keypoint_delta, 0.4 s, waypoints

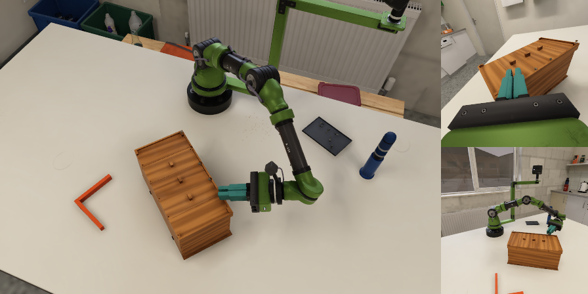R 15 841 447, -98 18 5, 6 0 100, 6. Camera 1014, 1 82 58, 100 -1 0

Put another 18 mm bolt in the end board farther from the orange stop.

R500504501499501486501501514
